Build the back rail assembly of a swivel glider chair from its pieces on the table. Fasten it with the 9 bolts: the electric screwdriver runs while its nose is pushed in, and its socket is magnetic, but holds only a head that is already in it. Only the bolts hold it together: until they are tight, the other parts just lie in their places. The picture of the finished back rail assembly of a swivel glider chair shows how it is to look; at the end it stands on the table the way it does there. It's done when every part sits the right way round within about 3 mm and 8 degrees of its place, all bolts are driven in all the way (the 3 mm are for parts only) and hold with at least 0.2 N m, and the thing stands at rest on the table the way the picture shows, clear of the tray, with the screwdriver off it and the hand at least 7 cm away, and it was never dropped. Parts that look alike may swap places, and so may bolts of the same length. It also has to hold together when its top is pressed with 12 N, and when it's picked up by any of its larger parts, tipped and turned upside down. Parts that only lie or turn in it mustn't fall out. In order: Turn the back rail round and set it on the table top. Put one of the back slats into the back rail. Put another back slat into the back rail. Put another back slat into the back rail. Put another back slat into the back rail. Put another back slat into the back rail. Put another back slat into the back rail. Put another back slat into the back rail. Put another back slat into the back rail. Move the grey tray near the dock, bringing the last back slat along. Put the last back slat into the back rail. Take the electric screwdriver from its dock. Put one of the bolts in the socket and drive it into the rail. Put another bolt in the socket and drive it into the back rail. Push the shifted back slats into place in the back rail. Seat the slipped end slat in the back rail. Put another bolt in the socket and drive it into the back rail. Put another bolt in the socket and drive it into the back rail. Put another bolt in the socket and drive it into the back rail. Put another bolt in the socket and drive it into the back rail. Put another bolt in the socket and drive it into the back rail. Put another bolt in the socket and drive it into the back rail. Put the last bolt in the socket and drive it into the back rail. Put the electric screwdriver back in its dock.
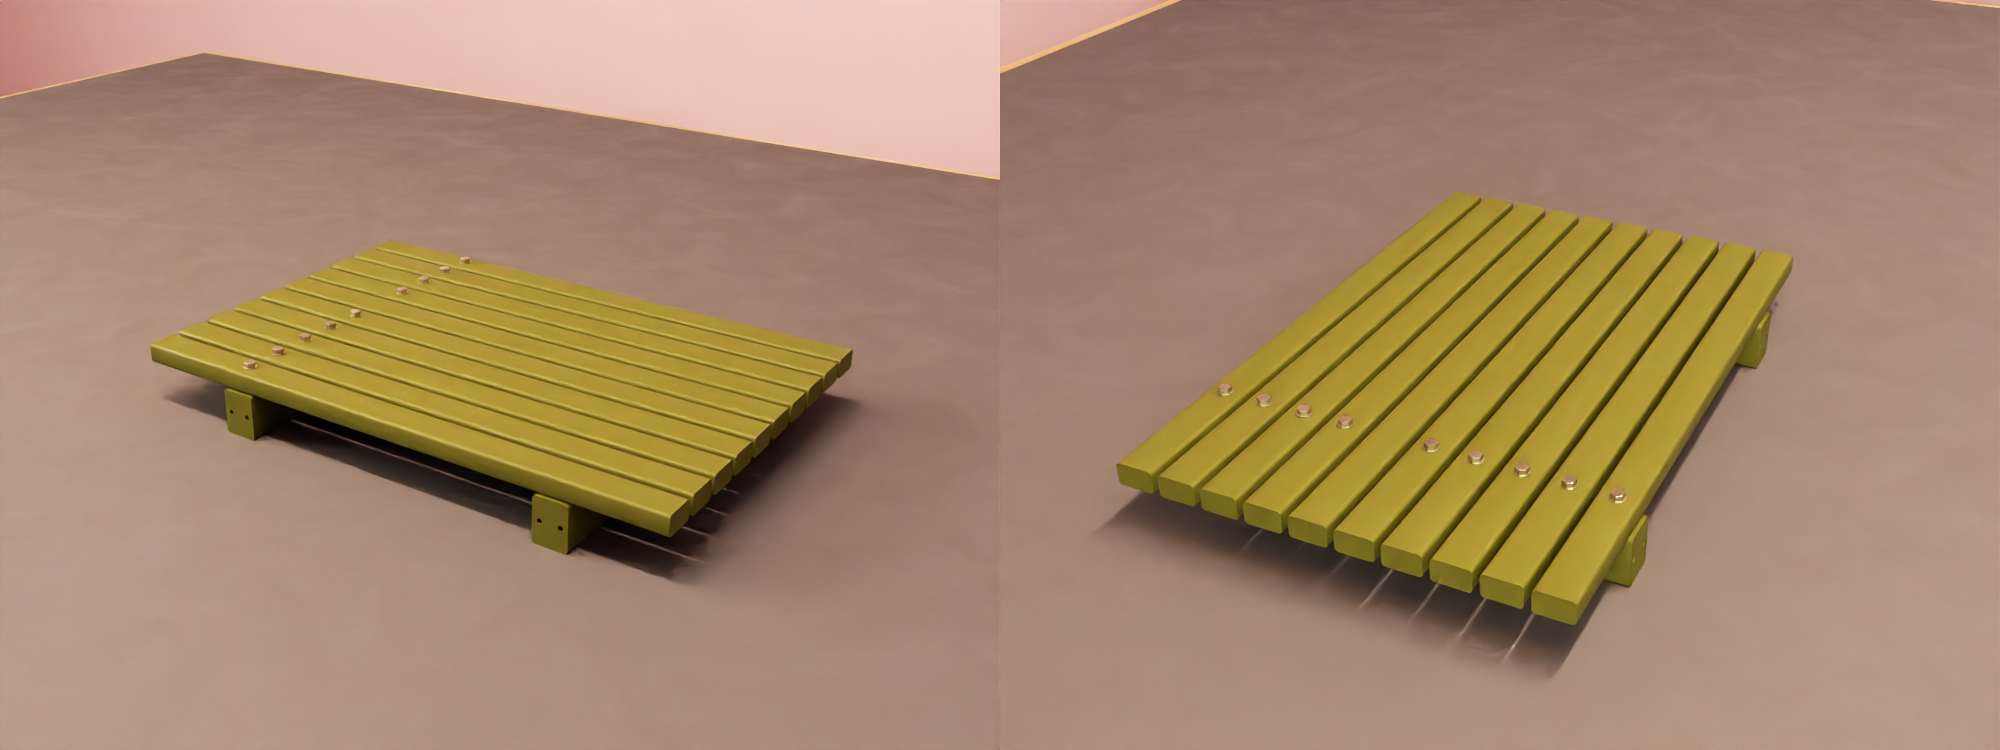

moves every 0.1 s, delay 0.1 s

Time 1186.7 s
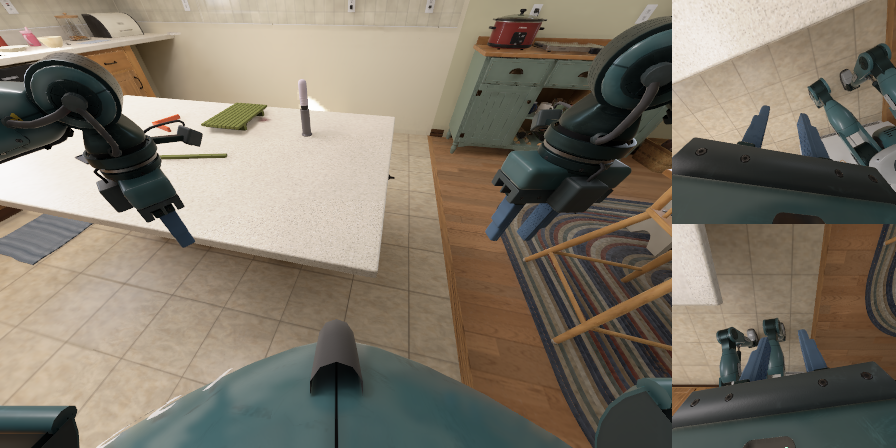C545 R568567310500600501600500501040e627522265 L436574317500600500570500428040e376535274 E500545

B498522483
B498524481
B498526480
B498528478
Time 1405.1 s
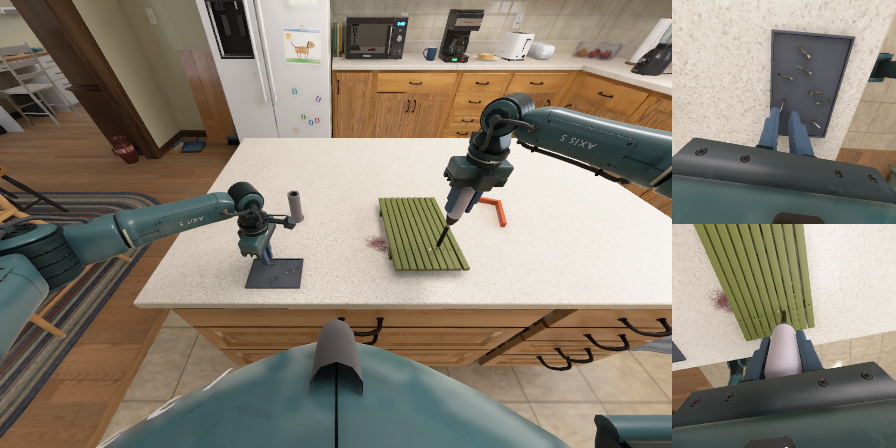C545 R575592354499600501600501500033e615537290 L453633346500600500484500401015e400563296 E500545

R500506500
hold
hold
hold
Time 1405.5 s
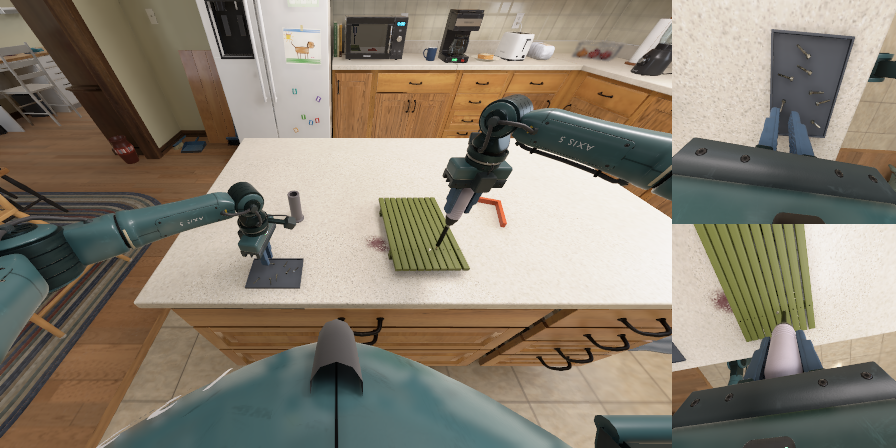C545 R575593354499600501600501501033e615538290 L454633346500600500484500401015e400563296 E500545

hold
hold
hold
hold
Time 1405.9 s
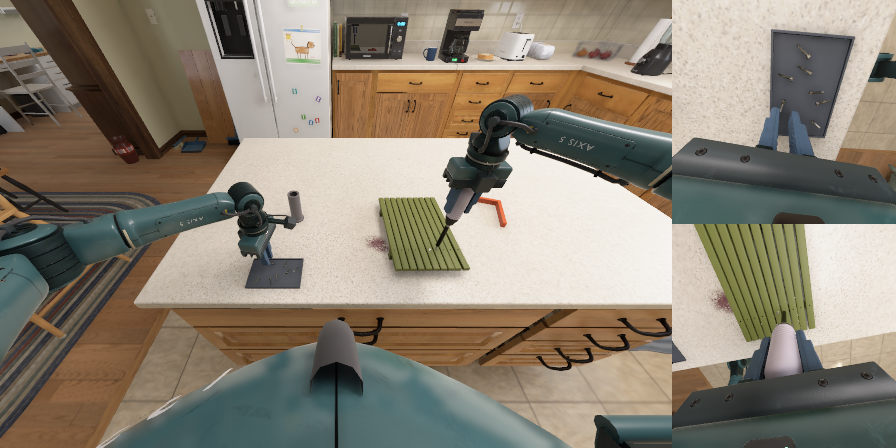C545 R575593354499600501600501501033e615538290 L454633346500600500484500401015e400563296 E500545

hold
hold
hold
R502501499
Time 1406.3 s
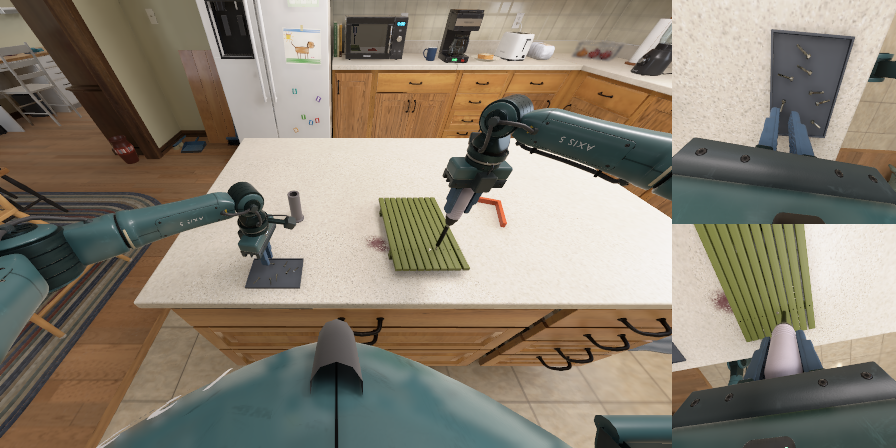C545 R575593354499600501600501501033e615538290 L454633346500600500484500401015e400563296 E500545

R503497498
R503498499
hold
R500500501 L499500500
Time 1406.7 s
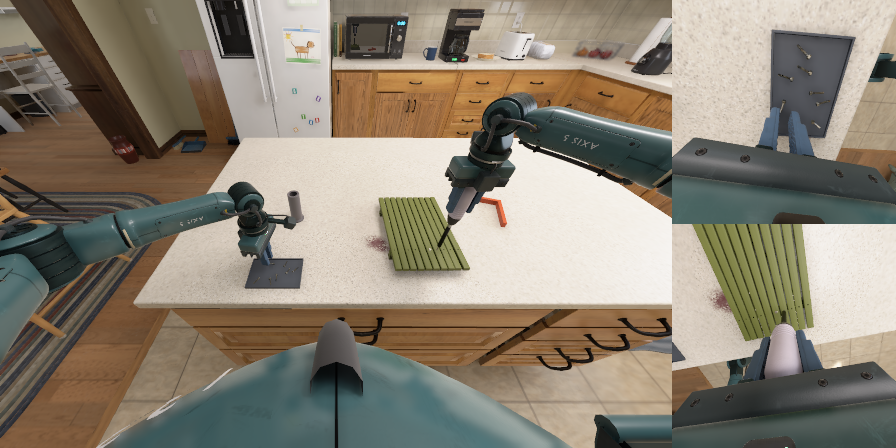C545 R575592353499600501600501500033e616537289 L453633346500600499484499401015e400563296 E500545

hold
hold
R499499500
R499499499
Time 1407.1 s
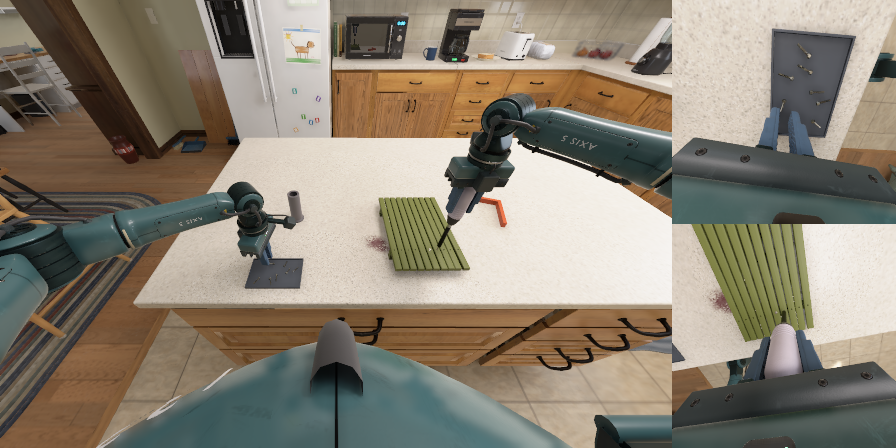C545 R575592354499600501600501500033e616538289 L453633346500600499484500401015e399563296 E500545

R500500499
hold
R501500500
R500500500
